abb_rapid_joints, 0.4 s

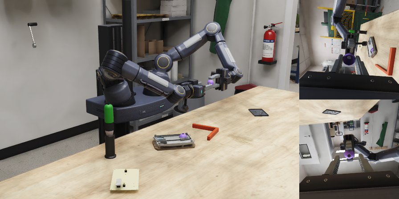R joints 28 59 44 103 53 43 44, 463 61 207, -1 100 0, -100 -1 0, 52. L joints 38 44 26 99 51 74 -45, 461 114 212, 0 -100 0, 0 0 -100, 34. Torso joints 455. Base. Camera 1477 -1374 644, -67 69 -28, 72 70 0
T_ROB_R: MoveAbsJ [28.2,59.0,43.9,103.0,53.5,43.4,43.5], vmax, fine, tool0;
T_ROB_R: g_MoveTo 51.9;
T_ROB_L: MoveAbsJ [37.8,43.9,25.8,99.4,50.8,74.2,-45.4], vmax, fine, tool0;
T_ROB_L: g_MoveTo 34.0;
Set_torso [454.7];
Set_base [0.0,0.0,0.0];

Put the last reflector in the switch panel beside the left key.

T_ROB_R: MoveAbsJ [26.9,60.4,44.5,102.5,54.3,42.0,42.7], vmax, fine, tool0;
T_ROB_R: g_MoveTo 45.9;
T_ROB_L: g_MoveTo 1.1;
Set_base [0.0,0.1,0.0];
